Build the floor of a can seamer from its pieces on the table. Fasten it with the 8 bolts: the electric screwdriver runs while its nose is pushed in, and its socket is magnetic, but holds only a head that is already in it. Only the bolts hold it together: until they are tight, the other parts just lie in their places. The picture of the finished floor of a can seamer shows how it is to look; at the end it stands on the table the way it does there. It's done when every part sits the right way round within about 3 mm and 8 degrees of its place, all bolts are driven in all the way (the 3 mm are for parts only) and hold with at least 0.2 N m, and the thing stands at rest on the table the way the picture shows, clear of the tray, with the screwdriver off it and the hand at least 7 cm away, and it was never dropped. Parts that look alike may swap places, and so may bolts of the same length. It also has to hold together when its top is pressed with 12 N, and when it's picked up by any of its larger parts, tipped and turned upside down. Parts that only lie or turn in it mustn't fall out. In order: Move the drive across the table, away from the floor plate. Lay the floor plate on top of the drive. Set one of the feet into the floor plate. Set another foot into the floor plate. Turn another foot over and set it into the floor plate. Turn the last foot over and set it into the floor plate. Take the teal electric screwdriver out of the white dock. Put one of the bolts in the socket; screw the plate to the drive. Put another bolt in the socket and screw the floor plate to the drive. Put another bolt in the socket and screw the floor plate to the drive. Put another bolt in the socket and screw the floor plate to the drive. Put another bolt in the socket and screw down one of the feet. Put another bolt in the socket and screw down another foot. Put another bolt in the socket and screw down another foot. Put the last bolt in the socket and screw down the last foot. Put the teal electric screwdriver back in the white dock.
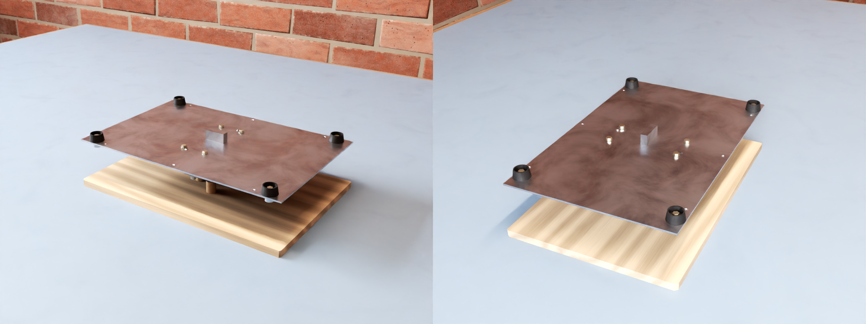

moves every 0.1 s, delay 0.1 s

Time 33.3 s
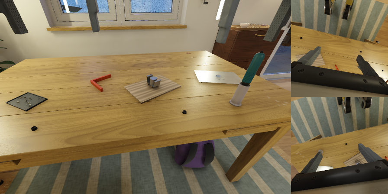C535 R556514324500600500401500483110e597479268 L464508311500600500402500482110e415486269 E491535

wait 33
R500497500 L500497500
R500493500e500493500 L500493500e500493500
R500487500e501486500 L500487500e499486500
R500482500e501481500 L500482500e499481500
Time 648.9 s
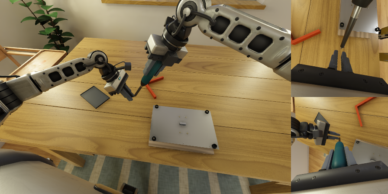C550 R504571337459591511588536532031e582535286 L485612342552585487475500403011e405562299 E518550

hold
hold
hold
hold
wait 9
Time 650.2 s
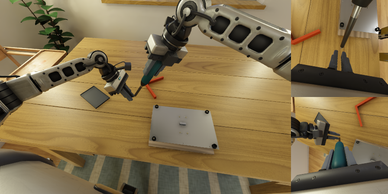C550 R504571337459591511588536532031e582535286 L485612342552585487475500403011e405562299 E518550

hold
hold
hold
hold
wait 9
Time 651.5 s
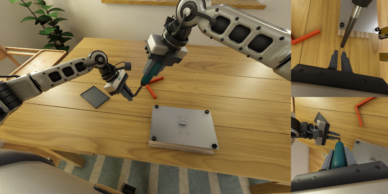C550 R504571337459591511588536532031e582535286 L485612342552585487475500403011e405562299 E518550

hold
hold
hold
hold
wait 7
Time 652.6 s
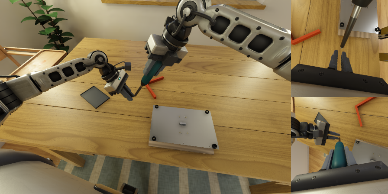C550 R504571337459591511588536532031e582535286 L485612342552585487475500403011e405562299 E518550

hold
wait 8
R501499499 L499500500500500500504
R506499496498503499500 L494500501
R514500490496507498500 L486500503500500501507
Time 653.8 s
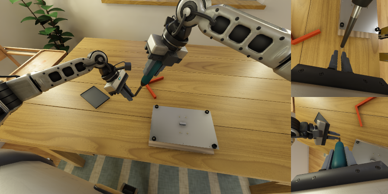C550 R505571336459591511588536532031e583534286 L485612342552585487475500403015e404562298 E518550

R524499483494512497500 L477495501502500505500
R532499477492515497500 L471489496503500511508
R537499473491517496500 L471481488505500518500
R538500470491519495500 L474475480506500523506
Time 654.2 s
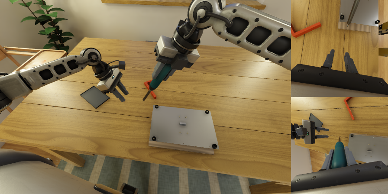C550 R516571329465593509594533511031e594533280 L474609341541590490475500403031e399556296 E518550

R539500469492519494500 L476471477507500524500
R540498471492519494500 L478471479506500523503
R539497472492520494500 L483477484504500519500
R538497471493520494500 L488484488503500513500
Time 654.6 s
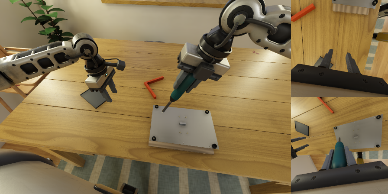C550 R533571316476597507595525480031e606531271 L464597332509600499475501403040e397549298 E518550

R539497471494520494500 L494491492502500507500
R541497473494520494500
R541497472495520494500
R540498472495520494500
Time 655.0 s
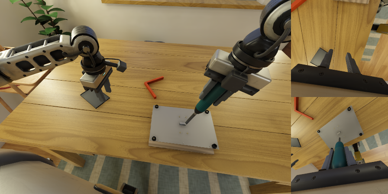C550 R550570304487599504586514451031e617529259 L462594329500600501476501403040e397548298 E518550

R536502472496521493500
R532507476496520493500 L500500500
R520512484497516494500
R509515492498511496500e503501493
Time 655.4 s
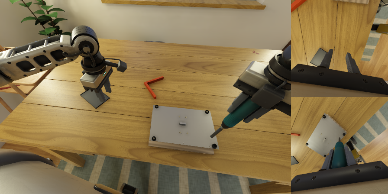C550 R565572293497600501568503427031e623529248 L462594329500600501475501403040e397549299 E518550

R503511497499506498500 Le501503501
Re500500499
Le501504502
Re500496500 L500499500500500500500
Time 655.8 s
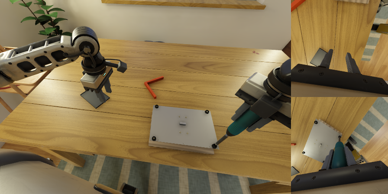C550 R567577292500600500562500422031e623531248 L462595329500600501475501403040e397550298 E518550

hold
hold
hold
hold
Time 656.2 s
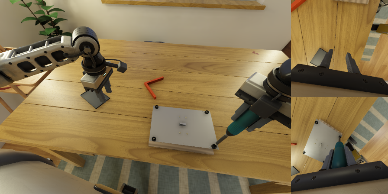C550 R567577292500600500562500422031e623529248 L462594329500600500475500403040e397549298 E518550

hold
hold
hold
hold
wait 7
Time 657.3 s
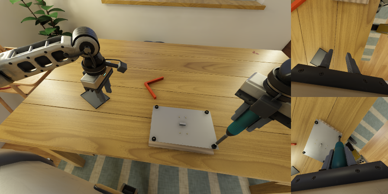C550 R567577292500600500562500422031e623529248 L462594329500600500475500403040e397549298 E518550

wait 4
R501500499
R501502499
R500505498
R500506499
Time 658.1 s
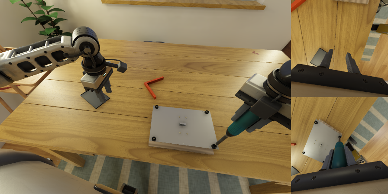C550 R567578292500600500562500422031e624530247 L462594329500600500475500403040e397549298 E518550

R500505500
R500503500
R500502500
hold
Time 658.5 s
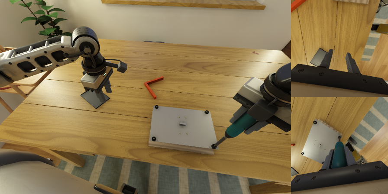C550 R567580291500600500562500422031e624531247 L462594329500600500475500403040e397549298 E518550

hold
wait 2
Re499509501
hold
hold
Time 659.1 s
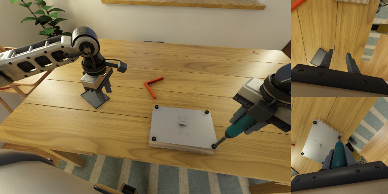C550 R567580291500600500562500422031e624533247 L462594329500600500475500403040e397549299 E518550

hold
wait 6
R500500499
R499501499
R499502500
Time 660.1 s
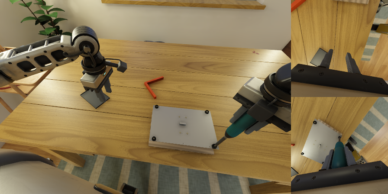C550 R567580291500600500562500422031e624533247 L462594329500600500475500403040e397549299 E518550

R499502500
R500501500
R500501500
hold
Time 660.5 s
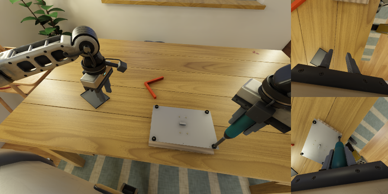C550 R567581291500600500562500422031e623533247 L462594329500600500475500403040e397549299 E518550

hold
hold
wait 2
Re499508501
hold
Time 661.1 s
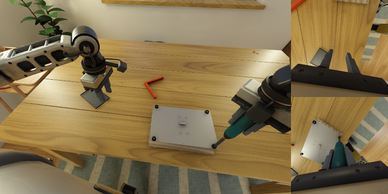C550 R567581291500600500562500422031e623534247 L462593329500600500475500403040e397549299 E518550

hold
hold
hold
hold
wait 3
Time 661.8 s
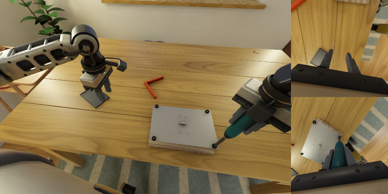C550 R567581291500600500562500422031e623535247 L462593329500600500475500403040e397549299 E518550

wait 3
R501499499
R502499498
hold
R501500499
hold
